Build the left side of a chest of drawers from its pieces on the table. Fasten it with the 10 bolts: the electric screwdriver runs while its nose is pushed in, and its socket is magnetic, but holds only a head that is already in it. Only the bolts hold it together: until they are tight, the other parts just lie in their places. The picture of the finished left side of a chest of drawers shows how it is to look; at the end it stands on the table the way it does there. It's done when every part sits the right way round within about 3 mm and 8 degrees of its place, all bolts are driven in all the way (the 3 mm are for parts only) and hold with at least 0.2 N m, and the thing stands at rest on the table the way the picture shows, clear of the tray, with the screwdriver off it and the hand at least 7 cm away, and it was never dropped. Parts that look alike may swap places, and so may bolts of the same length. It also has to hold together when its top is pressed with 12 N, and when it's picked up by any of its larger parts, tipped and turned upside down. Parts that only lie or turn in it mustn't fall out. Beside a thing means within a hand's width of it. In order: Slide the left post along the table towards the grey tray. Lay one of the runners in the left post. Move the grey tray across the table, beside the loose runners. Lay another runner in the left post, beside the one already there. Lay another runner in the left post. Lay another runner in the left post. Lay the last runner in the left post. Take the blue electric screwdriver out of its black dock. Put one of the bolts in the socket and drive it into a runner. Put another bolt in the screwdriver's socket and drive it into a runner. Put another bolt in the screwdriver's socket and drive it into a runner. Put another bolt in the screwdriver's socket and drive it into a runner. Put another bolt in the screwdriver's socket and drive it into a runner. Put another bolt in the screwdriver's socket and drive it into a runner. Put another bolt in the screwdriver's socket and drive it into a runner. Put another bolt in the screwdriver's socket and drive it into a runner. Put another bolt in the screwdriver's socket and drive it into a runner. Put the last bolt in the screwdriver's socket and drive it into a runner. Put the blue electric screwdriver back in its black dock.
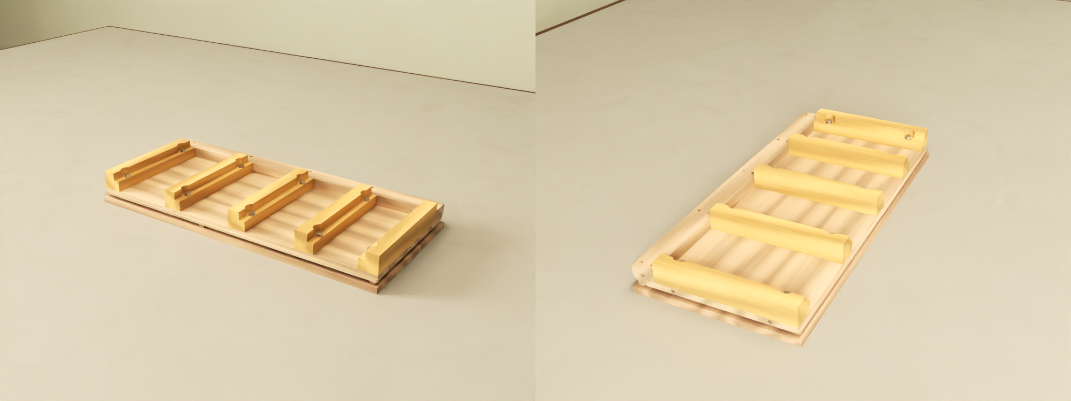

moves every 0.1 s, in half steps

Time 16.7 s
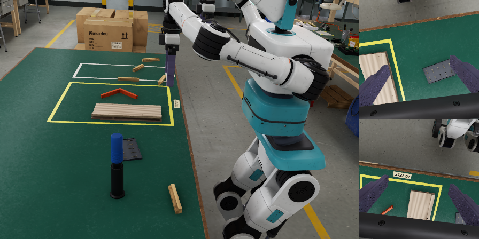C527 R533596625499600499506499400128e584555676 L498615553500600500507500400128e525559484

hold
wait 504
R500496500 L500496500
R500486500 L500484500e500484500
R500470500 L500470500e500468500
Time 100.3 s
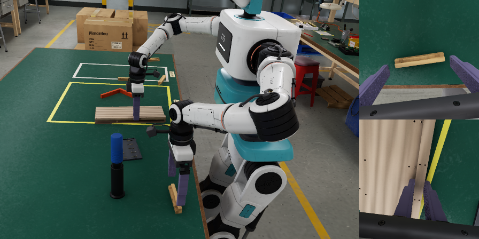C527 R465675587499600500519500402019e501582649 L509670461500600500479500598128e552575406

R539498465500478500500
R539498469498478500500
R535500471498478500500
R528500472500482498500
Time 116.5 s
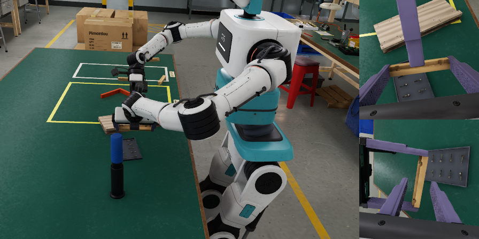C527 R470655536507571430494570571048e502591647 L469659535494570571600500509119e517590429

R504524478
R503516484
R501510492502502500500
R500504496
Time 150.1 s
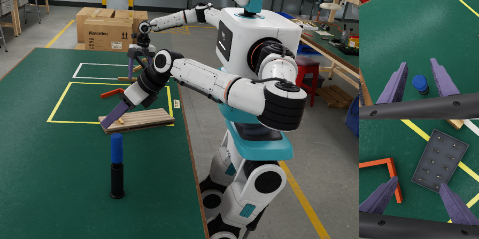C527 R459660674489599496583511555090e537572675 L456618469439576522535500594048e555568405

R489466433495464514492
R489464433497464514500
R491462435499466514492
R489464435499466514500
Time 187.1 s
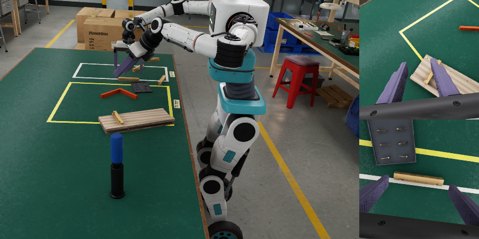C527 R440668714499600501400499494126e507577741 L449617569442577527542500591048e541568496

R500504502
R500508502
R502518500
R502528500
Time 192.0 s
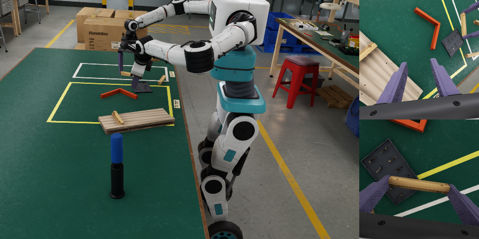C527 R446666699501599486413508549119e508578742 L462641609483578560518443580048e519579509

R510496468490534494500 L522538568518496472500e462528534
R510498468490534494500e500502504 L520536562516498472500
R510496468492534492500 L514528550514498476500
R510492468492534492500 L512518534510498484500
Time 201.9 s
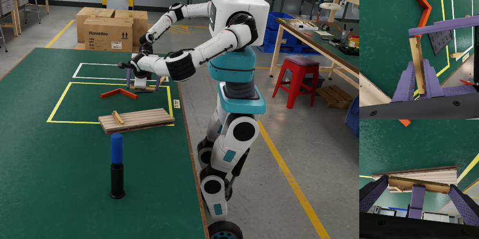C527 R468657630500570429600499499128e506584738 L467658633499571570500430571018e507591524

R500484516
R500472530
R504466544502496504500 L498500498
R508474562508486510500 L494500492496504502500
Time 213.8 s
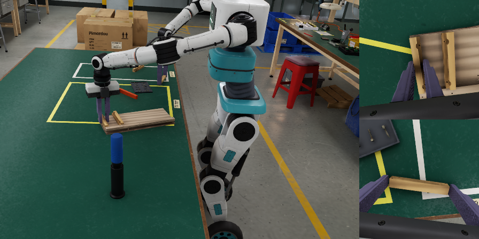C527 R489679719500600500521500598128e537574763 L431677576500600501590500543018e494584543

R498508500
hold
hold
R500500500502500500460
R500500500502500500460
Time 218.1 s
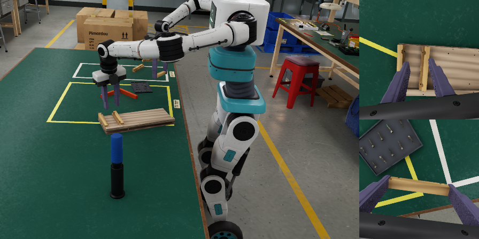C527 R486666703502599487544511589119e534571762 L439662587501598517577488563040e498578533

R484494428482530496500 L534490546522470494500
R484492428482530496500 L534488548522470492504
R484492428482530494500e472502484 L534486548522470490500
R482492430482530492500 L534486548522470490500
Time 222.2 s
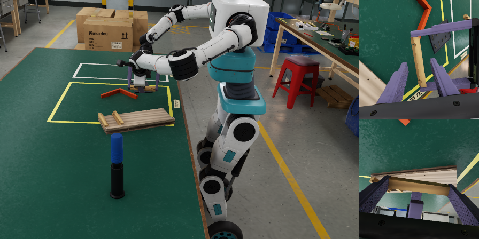C527 R468657630500570429600499500119e506586738 L468655629501571570500430571048e509589520

L500524522
L500518518
L502514512
hold
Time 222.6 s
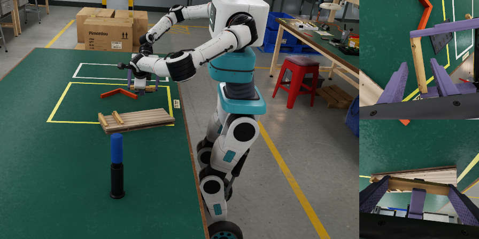C527 R468657630500570429600499500119e506586738 L468659632501571570500430571048e508591523

hold
hold
L498500500500498500460
L500500500500500500460
L500500500500500500460
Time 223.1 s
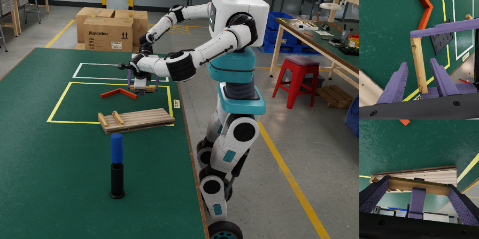C527 R468657630500570429600499500119e506586738 L468659632500571570499430571048e508591523

hold
hold
L500500500500500500473
hold
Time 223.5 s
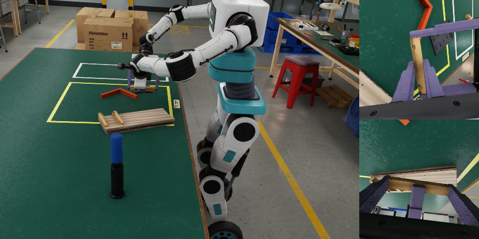C527 R468657630500570429600499500119e506586738 L468659632500571570499430571018e507591523

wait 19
R500498502500500500515
hold
hold
hold
hold
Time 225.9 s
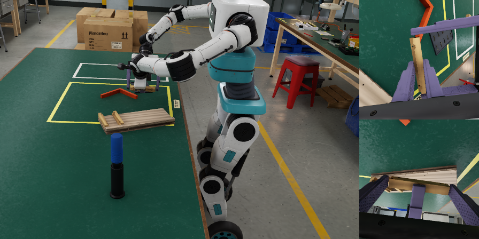C527 R468657630500570429600499500128e506586738 L468659632500571570499430571018e508591523

hold
hold
R500496504
R500488512
R498474526
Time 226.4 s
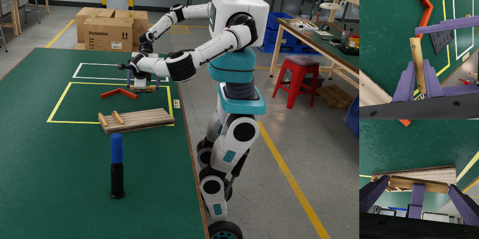C527 R468655632500570429600499500128e507586739 L468659632500571570499430571018e508591523

R498466542
R500470566506498502500 L500500496498502502500
R502480588512496504500e536466546 L498500490494506506500
R503494602516494506500 L496502480490512510500
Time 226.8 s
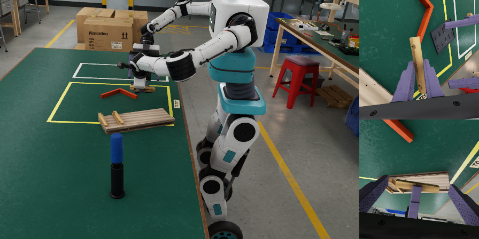C527 R468649648499575433600502501128e513580747 L467659631500573568504432573018e507591523

R503502606518494506500 L496504472484518512500
R501506608518494504500 L494504466480522516500
R499508608518494504500 L494504464480526518500
R499510610520494506500 L494504462480526518500
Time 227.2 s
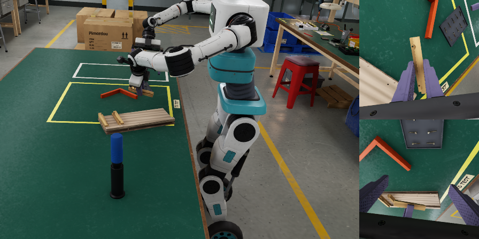C527 R468651672499583444600506506128e523576756 L466660623501582557525445579018e506587523

R499510610520494506500 L496506462478526516500e490472504
R499510608520494506500 L496506462478526516500
R501510608520494506500 L494506460478526514500
R503510608520494504500 L494508460478528512500
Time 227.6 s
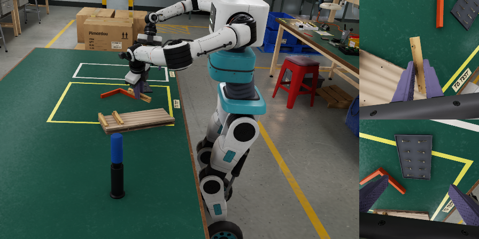C527 R469653696497590457599509512128e532573761 L465661614501591542547462580018e504582524

R499508608520494506500 L494508460478528512500
R499508608520494506500 L494506462480528512500
R499510606520494504500e524488510 L494506462480530510500
R499510606520492504500 L494506462478530508500
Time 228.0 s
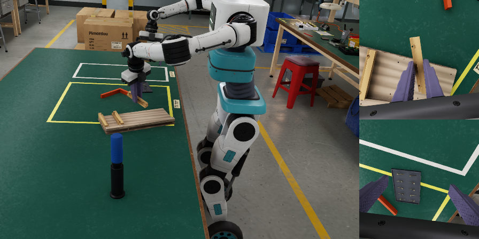C527 R468655720495595470598511518128e539571764 L463663605501596527567479571018e503578525

R499510610522494504500 L494506462478530508500
R499512610522494504500 L496504460478530506500
R497510610520494502500 L496502460478530504500
R499508610520492502500 L496506460478530504500
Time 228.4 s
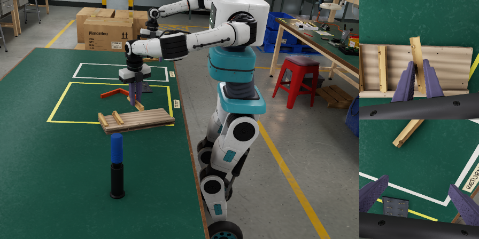C527 R468657744494599485596510525128e543571765 L462664597501599511583493556018e500575528

R501504610520492502500 L494512460480530504500
R503504610520494502500 L496524470484522502500
R503508610520494502500 L498534480490514502500
R501510610522494502500 L500532490494508502500
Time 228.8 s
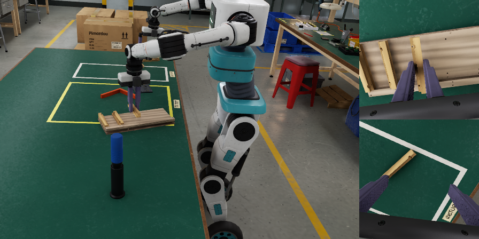C527 R468658769493600499595507532128e545571766 L462670590500600500590500543018e499576530

R501508610522492502500 L498520496
R499506608520492502500 L500510500
R499504606520494504500e492496498 L500504500
R501508604522494504500
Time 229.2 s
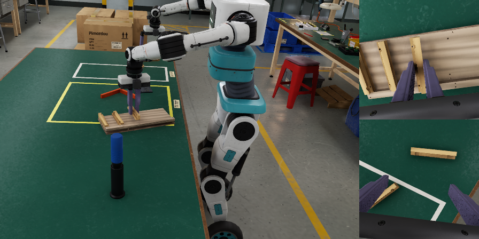C527 R468660793491599514593503538128e544571765 L461671590500600500591501542018e499577531

R499512600520494502500
R498524576516494502500
R498534546510496502500
R500532522
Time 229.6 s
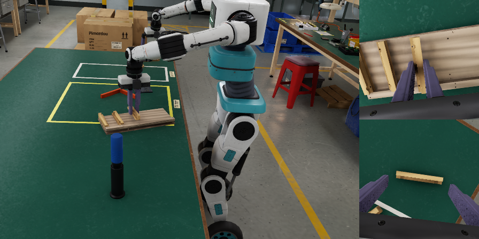C527 R468666807490597523591500541128e540574764 L461672590499600500591501542018e499577531

R498522506
R498512502
hold
R500500498
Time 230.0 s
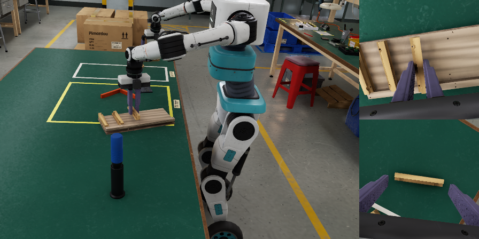C527 R468668808489597523591500541128e538575763 L461671590500600500591501543018e499577531

hold
hold
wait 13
L498504502502500500500
L498508504
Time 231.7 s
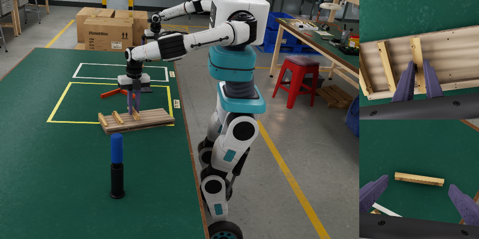C527 R468668808489597523591500541128e538575763 L461672590500600500591500543018e499577531

L498512504
L498512502
L500512498
L500510498
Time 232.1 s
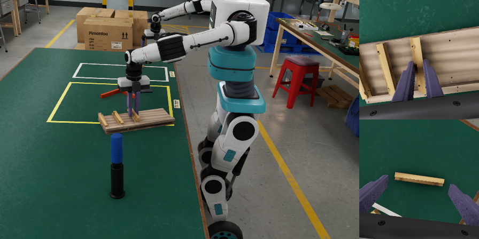C527 R468668808489597523591500541128e538575763 L461675591500600500591500542018e499578531

L500508498
L502508498
L502506498
L500504498
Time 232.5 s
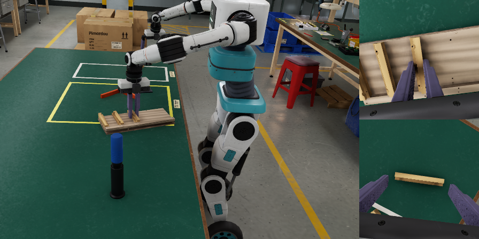C527 R468668808489597523591500541128e538575763 L461676590500600500591500542018e499579531

L498504500
L498504500
L500504500500500502500
L500506500
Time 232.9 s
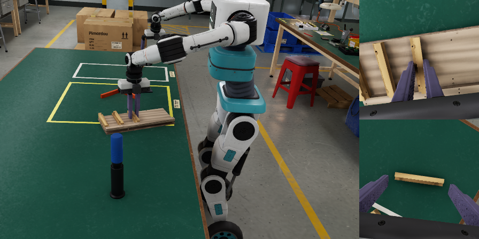C527 R468668808489597523591500541128e538575763 L461677590499600500590501543018e499579532

hold
hold
hold
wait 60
R500502502
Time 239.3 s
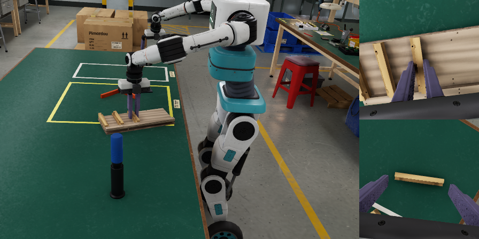C527 R468668808489597523591500541128e538575763 L461677590499600500590501543018e499579532

R500508502
R498516502
R498524504
R498528506
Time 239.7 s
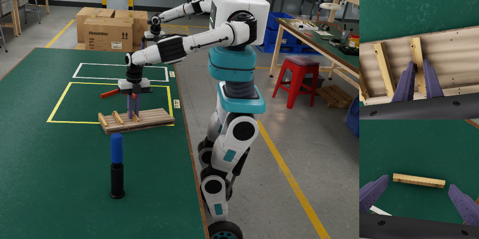C527 R468672809489597523591500541128e537577762 L461677590499600500590501543018e499579532

R498526506502500500500
R496522506
R498522506
R498520504
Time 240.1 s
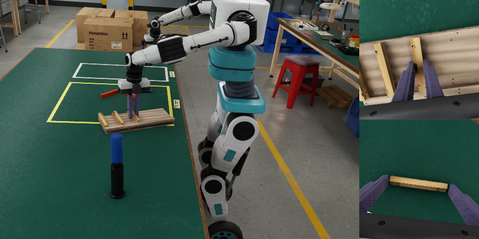C527 R468677810489597524591500541128e534580761 L461677590499600500590501543018e499579532

R498512504
R498506502
R498502500
hold
R500500500500500500460
R500500500500500500460
R500500500500500500460
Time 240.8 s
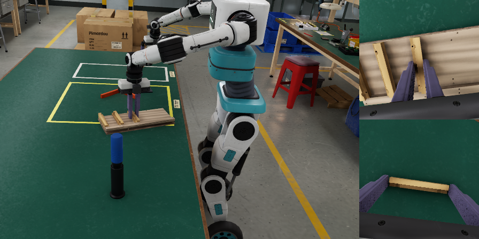C527 R467678810489597524591500541128e532581760 L461677590499600500590501543018e499579532

hold
hold
R500500502500500500460
R500500500500500500490
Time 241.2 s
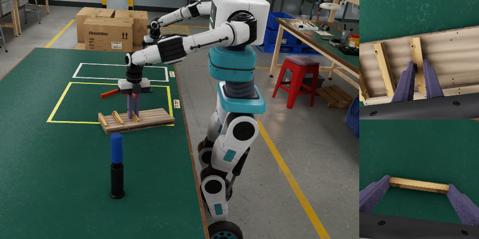C527 R467678810489597524591500541119e532581760 L461677590499600500590501543018e499579532

R500500500500500500490
R500500500500500500490
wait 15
L498506500502500500516
hold
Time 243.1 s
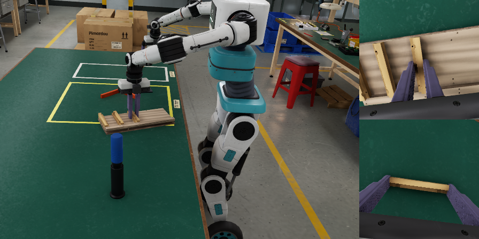C527 R467678810489597524591500541119e533581760 L461677590499600500590501543018e499579532

hold
hold
L500502500
hold
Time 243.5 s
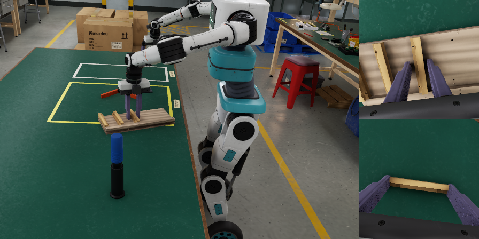C527 R467678810489597524591500541119e533581760 L461678590499600501590500543034e499580532

hold
R500492500 L500490500
R500482500 L500478500
R500466494 L500462502500498500500
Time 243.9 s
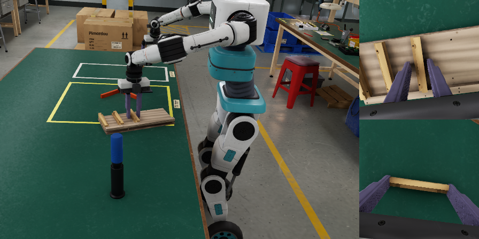C527 R467676810489597524591500541119e533580760 L461675590499600501590501543034e499579531

R500450484498500500500 L502450506502496500503
R502452454492504498500 L504450516508486498500
R502466418486506498500 L506458526514474496505
R501480400486506498500 L508472532518470494500
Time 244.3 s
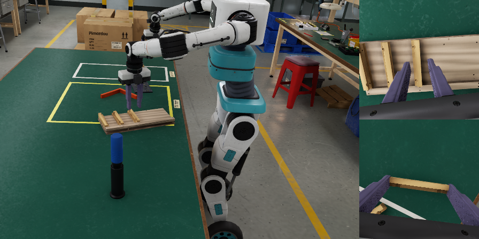C527 R467667800490598519592502539119e540574764 L462665594500600507585497552039e500575528

R499490398484506498500 L506480536518470496503
R501496396482506498500 L506486536518468496500
R503498392482508498500 L506486536518468494500
R501500390482508498500 L506486534518470492500
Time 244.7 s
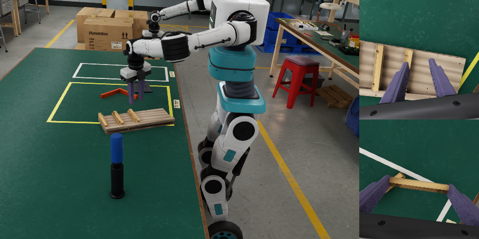C527 R468665777492599508594505534119e543573765 L463661602500598520570485570042e502576526

R497500390482506496500 L506484534518470492504
R497496392482506498500e488494496 L506486534518470492500
R499494392482506498500 L506486534518470490500
R499494392482506498500 L506484534520470490500
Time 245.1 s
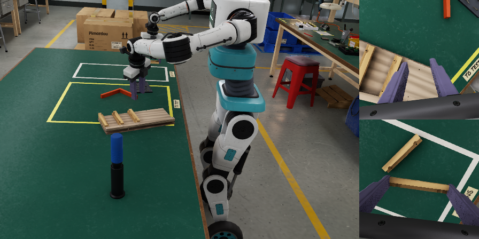C527 R467664753493600496596508528119e542572765 L465657609501594534550471581046e503577524

R501496394484506498500 L506486534520472488500
R501494394484506498500 L504484534518472488500
R499492394484506498500 L506486532518472486505
R497492392482506498500e474502492 L506484532518472484500
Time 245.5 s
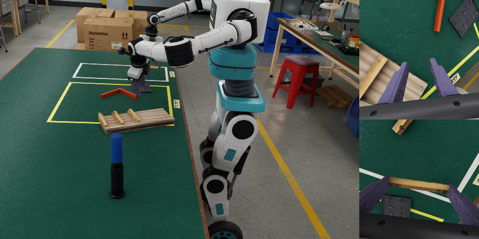C527 R468663729494599484597509522119e539573763 L466654617501588547528455585046e505579523

R499496392482506496500 L506482534518474484500e504510494
R499494394484506496500 L506482532518476486500
R501492394484506496500 L504484528516478486500
R503494394484506496500 L504492520512482488497
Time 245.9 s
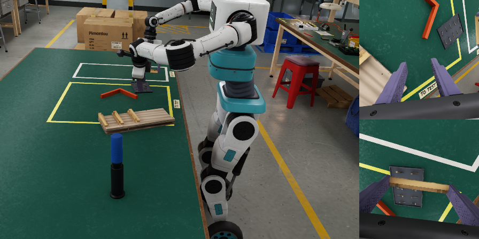C527 R468661706496596472598509516119e532574760 L467650624501582558506442581051e506581522

R499494392484506496500 L500494514508488494500
R499494392484506494500
R499492394484506494500
R501490394484506496500 L500500500
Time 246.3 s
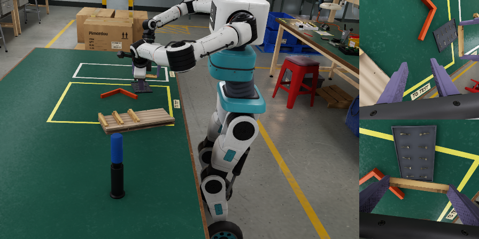C527 R468660682498592461599506511119e523577755 L467650626500579561500439579048e507582521

R503490394484506496500
R503492394484506496500
R501490392484506496500e458512462
R499490394484506496500
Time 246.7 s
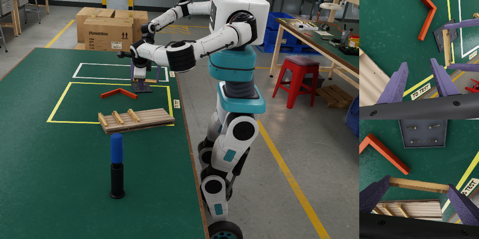C527 R468658658499587451600504505119e514581747 L467650626500579561500439579048e507582521

R499490396484506494500
R501494402484506494500
R500494412486506496500
R500496434488504498500
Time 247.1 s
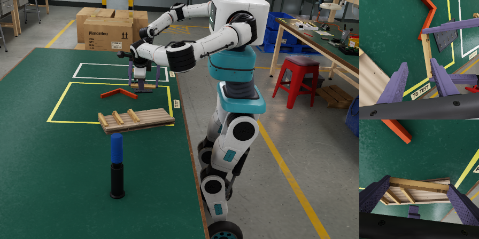C527 R468656636501581441600499500119e506585738 L467650626500579561500439579048e507582521

R500498460
R498498482496502500500
hold
R500500500
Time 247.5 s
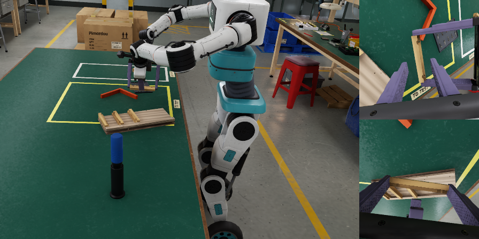C527 R468656631500579439600499499119e505586735 L467650626500579561500439579048e507582521

hold
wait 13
L500502502
L500508506
L500516512
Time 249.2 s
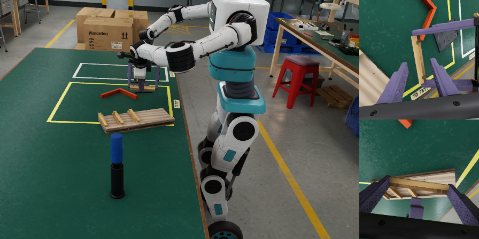C527 R468656631500579439600499499119e505587735 L467651627500579561500439579048e506583522

L500522518
L500526520498500498500
L498528522
L498524518
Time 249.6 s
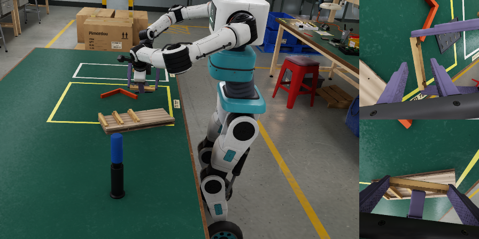C527 R468656631500579439600499499119e505586735 L467657631501580560500440580048e504586526

L500518512
L502510506
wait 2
L500500500500500500460
L500500500500500500460
